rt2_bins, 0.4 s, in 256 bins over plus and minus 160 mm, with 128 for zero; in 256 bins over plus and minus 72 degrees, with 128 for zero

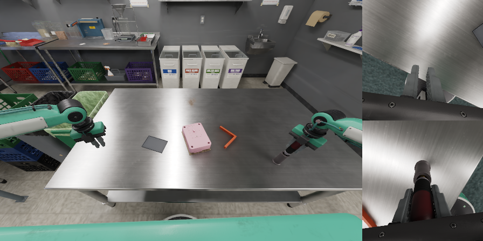R 459 -588 153, 0 1 -100, -88 -47 -1, 30. L 475 369 208, 0 0 -100, 31 -95 0, 14. Base. Camera 135 -4 706, 70 -2 -71, -3 -100 0

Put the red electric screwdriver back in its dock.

0 128 128 116 128 128 128 233 128 128 128 128 128 128 223 128 128 128
